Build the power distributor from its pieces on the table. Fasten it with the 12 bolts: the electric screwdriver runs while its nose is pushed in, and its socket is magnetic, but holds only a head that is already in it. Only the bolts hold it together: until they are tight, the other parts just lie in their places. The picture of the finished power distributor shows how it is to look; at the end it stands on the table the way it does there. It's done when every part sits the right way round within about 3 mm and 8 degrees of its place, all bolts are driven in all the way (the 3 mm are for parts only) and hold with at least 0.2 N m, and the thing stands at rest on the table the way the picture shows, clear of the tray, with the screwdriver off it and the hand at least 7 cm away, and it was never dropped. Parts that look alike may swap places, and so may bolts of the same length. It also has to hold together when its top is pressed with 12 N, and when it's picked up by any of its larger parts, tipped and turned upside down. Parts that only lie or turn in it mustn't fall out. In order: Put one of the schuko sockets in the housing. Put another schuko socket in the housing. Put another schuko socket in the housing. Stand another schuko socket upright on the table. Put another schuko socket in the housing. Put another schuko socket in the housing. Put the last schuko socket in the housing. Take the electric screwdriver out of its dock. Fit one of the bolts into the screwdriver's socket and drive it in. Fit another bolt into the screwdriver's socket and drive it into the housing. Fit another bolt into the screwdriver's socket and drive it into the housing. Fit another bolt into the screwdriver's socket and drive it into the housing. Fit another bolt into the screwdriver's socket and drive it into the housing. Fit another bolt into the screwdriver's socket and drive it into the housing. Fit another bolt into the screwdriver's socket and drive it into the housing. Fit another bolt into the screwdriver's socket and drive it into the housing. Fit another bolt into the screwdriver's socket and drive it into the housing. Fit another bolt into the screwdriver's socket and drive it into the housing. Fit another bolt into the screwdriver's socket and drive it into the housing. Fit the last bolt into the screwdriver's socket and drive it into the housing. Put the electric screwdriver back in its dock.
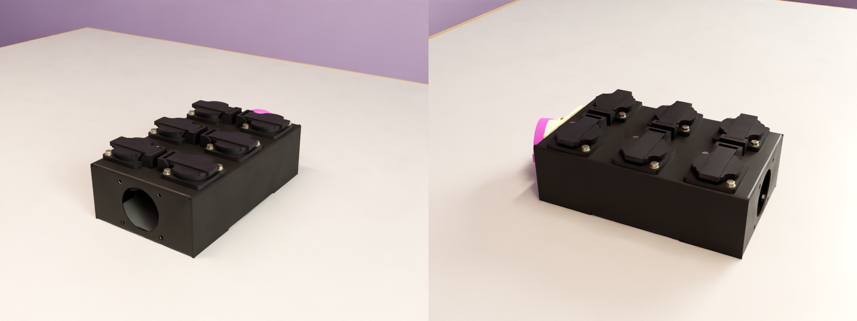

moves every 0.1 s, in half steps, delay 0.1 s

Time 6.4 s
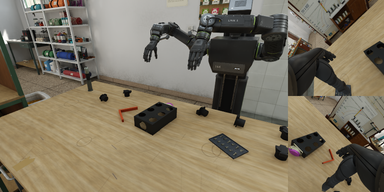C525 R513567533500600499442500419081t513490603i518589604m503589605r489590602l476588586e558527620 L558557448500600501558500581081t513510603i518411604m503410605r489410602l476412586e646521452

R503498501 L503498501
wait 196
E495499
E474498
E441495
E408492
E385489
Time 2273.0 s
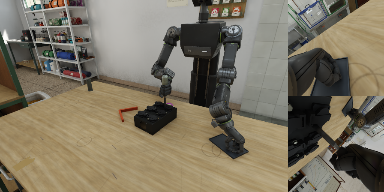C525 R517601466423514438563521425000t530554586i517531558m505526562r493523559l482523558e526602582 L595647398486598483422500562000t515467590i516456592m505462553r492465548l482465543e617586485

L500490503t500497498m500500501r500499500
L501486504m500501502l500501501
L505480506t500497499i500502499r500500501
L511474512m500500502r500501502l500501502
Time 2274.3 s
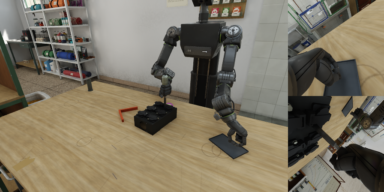C525 R517601466423514438563521425000t530554586i517531558m505526562r493523559l482523558e526602582 L598640401486598483422500562000t515467590i516455592m505463557r492465551l482466546e620593491

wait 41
Lt501498499
hold
hold
hold
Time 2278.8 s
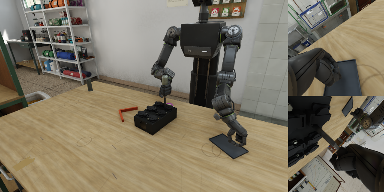C525 R517601466423514438563521425000t530554586i517531558m505526562r493523559l482523558e526602582 L598640401486598483422500562000t515467590i516455592m505463557r492465551l482466546e620593491

Lt500498499
hold
hold
hold
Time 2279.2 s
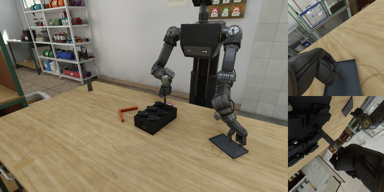C525 R517601466423514438563521425000t530554586i517531558m505526562r493523559l482523558e526602582 L598640401486598483422500562000t515467590i516455592m505463557r492465551l482466546e620593491

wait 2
R501496502 L499498508502508496500
L496498518505518494500
R502494503 L493498530507532490500
R502492503r499515487 L488496541509544486500
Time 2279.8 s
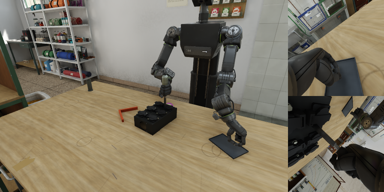C525 R517601466423514438563521425000t530554586i517531558m505526562r493523559l482523558e526602582 L597640403488598486427501569000t515467590i516455592m505463557r492465551l482466546e621594493

R502490503 L486498548511552482500
R502486503 L482500553511556482500
R502484503r498514486 L481500554511556482500
R502480503 L479502553511558482500
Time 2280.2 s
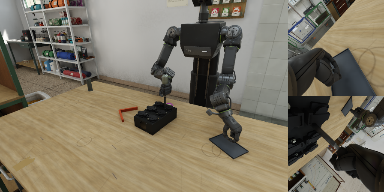C525 R517600467423514438563521425000t530554586i517531558m505526562r493523559l482523558e525602582 L595640411496600495452502588000t515467590i516455592m505463557r492465551l482466546e625600500

R502478503 L479502553509556478500
R502476503500500497500 L481502554506556478500
R506476501502498496500 L481500559502556479500
R510478500504496495500 L481498559499556478500
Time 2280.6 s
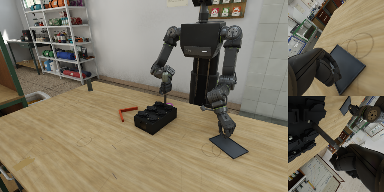C525 R517596467423515438564520426000t530554586i517531558m505526562r493523559l482523558e524601581 L592641420508600498484503599000t515467590i516455592m505463557r492465551l482466546e630604505

R516482498504494492500 L481498559499556478500
R523486498504492489500 L481500559498556477500
R528488497505490486500 L480500557496558478500
R529488496505488486500 L482500556496558478500e548508511
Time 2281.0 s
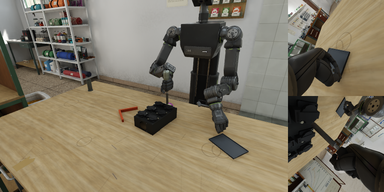C525 R521594466426520435568519429000t530554586i517531558m505526562r493523559l482523558e522600579 L589641430520598492517505598000t515467590i516455592m505463557r492465551l482466546e637607510

R532488496506486485500 L482500556496556478500
R536490495508486484500 L483500558496556478500
R542490496511484482500 L483502558494556479500
R546492495512482479500 L485502556491556482500
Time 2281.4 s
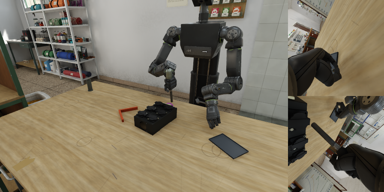C525 R527593465434529431574515435000t530554586i517531558m505526562r493523559l482523558e520597577 L586641439528594481549503587000t515467590i516455592m505463557r492465551l482466546e646608512

R548492494512480479500 L486502558488556484500
R548494491512480479500 L486502558485556486500
R546496491513482480500 L487502560483556488500
R544500492514482479500l499511479 L486502558482556489500
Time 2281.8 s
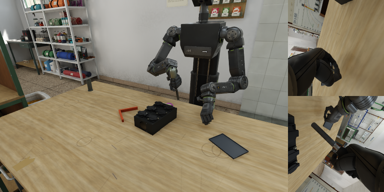C525 R535593463446541427583510445000t530554586i517531558m505526562r493523559l482523558e518595573 L583641448528589464575504566000t515467590i516455592m505463557r492465551l482466546e655608513

R541502492514482482500 L486502558480556490500
R541504492514482482500 L487504560480556490500
R540506493512484483500 L487504560480556490500
R540508493512484483500 L487502560478556491500
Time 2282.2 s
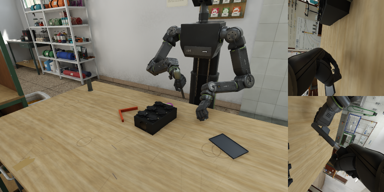C525 R542594461458551425588506454000t529554586i517531558m505526562r493523559l482523558e517592569 L580641457518582446593504537000t515467590i516456592m505463557r492465551l482466546e664606514

R534516495512486486500 L487502557478556491500
R528526497509488488500r498514485 L489500556480558493500
R519536498508492491500 L488500554479558496500
R517540500507492492500 L489502556479558498500
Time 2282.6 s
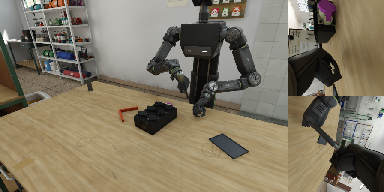C525 R548600460467559426592502461000t530554586i517531558m505526562r493523559l482523558e517591567 L577641467499573431600502500000t515467590i516456592m505463557r492465551l482466546e672602511

R517540500505494494500 L486502555477556502500
R517538500505494494500 L488502554478556504500
R516538501506494495500 L489502553478556507500
R515536504506494495500 L491504552479558508500
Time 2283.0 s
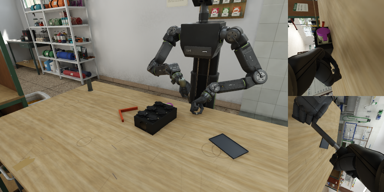C525 R550606459471562427593500464000t530554586i517531558m505526562r493523559l482523558e519592567 L574642475477564427596502472000t515467590i516456592m505463557r492465551l482466546e678598508

R515536504 L493504548480554507500
R515534506504496495500 L493506545482550506500
R513532508 L496510535486536505500
R512528509503496498500 L501518524492522503500
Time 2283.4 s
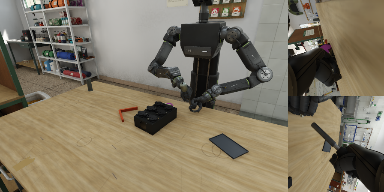C525 R553613459475564428594499466000t530554586i517531558m505526562r493523559l482523558e520593568 L572642483454555430584501445000t515467590i516456592m505463557r492465551l482466546e682594504

R513524510 L504520512497510502500
R511522512 L503516508
R512520513r498514486 L501510504
R512520513502500499500 L501506504
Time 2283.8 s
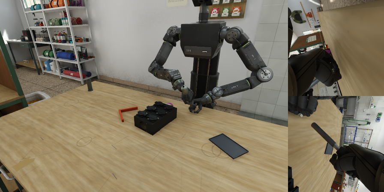C525 R555617461476565428594499467000t529554586i517531558m505526562r493523559l482523558e521595569 L573645484451553431581501442000t515467590i516456592m505463557r492465551l482466546e682594505

R512518513
R511516514
R511516514e513512510
R511516514
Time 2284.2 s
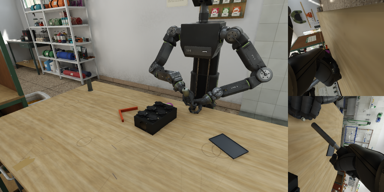C525 R557621463476565428594499467000t529554586i517531558m505526562r493523559l482523558e522596571 L573646485451554432581501442000t515467590i516456592m505463557r492465551l482466546e682595505

R510514513
R510514513m500513487
R506510511
R503504508
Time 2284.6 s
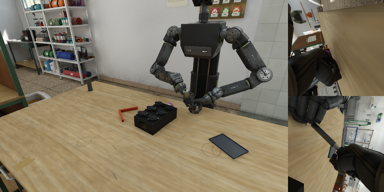C525 R558624464476565428594499467000t530554586i517531558m505526562r493523559l482523558e524598572 L573646485451554432581501442000t515467590i516456592m505463557r492465551l482466546e682595505

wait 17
Rm499513487
hold
hold
hold
hold
hold
hold
hold
hold
hold
Rm500513487
hold
hold
hold
hold
hold
Lt499498499
hold
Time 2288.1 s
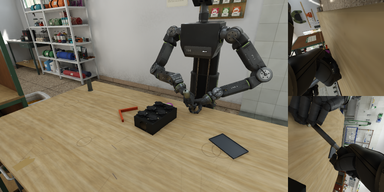C525 R558624465476565428594499467000t529554586i517531558m505526562r493523559l482523558e524598573 L573646485451554431581501442000t515467590i516456592m505463557r492465551l482466546e682595505

hold
Lt500498499
hold
L500500503t501496498i501504498
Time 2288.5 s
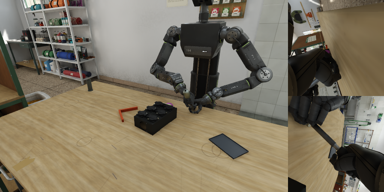C525 R558624465476565428594499467000t529554586i517531558m505526562r493523559l482523558e524598573 L573646485451554431581501442000t514467590i516456592m505463557r492465551l482466546e682595505

Ri501507488 Lt501494497i501506496m500500498r499500498l500500499
L500502503l500500498
Lm500500498
Lm500500498r500499498
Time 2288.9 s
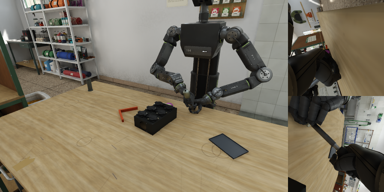C525 R558624465476565428594499467000t530554586i517531558m505526562r493523559l482523558e524598573 L572646485451553431581501442000t514467590i516456592m506463555r491465549l482466544e681595505

Ll500499499
Lm500499498
Lr500499499l500499499
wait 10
Rm499513487
Ri500507488
hold
hold
hold
hold
hold
Rm500513487
hold
hold
hold
hold
hold
Rr498515487 Lt502494497
hold
hold
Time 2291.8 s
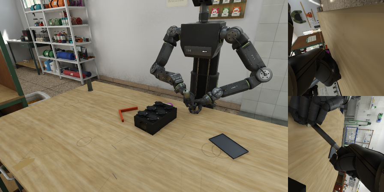C525 R558624465476565428594499467000t529554586i517531558m505526562r493523559l482523558e524598573 L572646485451554432581501442000t514467590i516456592m506462553r491464547l482465543e681595505

Rr498514486
Li501506497
hold
hold
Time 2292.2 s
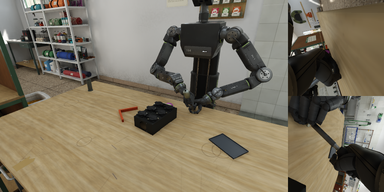C525 R558624465476565428594499467000t529554586i517531558m505526562r493523559l482523558e524598573 L572646485451554432581501442000t515467590i516456592m506462553r491464547l482465543e681595505

hold
hold
hold
hold
hold
hold
hold
hold
hold
hold
hold
Rr499514486
hold
hold
hold
hold
Rr498514486
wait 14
Rr498514485
hold
hold
hold
hold
hold
hold
hold
hold
hold
hold
Rr497514486
hold
hold
Ri501507488r498514486
hold
hold
hold
hold
Rr499514486
hold
hold
hold
hold
hold
hold
hold
hold
hold
hold
hold
hold
Ri500507488r498514486
hold
hold
hold
hold
hold
hold
hold
hold
hold
hold
hold
hold
Rm499513488
hold
hold
hold
hold
hold
Rm500513487
hold
hold
hold
R502496503497500502500
R508490507491500512500
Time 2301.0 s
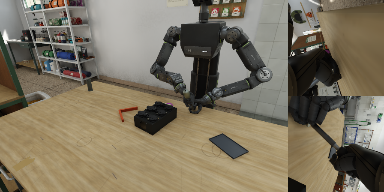C525 R558624465476565428594499467000t529554586i517531558m505526562r493523559l482523558e524598573 L572646485451554432581501442000t515467590i516456592m506462553r491464547l482465543e681595505

R513484510483502520500
R516482515477502527500
R518482517476504528500
R516484518479504526500
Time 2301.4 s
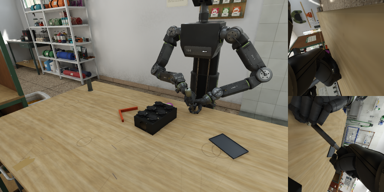C525 R560622466468555422594506466000t529554586i517531558m505526562r493523559l482523558e527601576 L573646485451554432581501442000t515467590i516456592m506462553r491464547l482465543e681595505

R514486515483504520500
R511488512486502515500
hold
R504496505495500504500
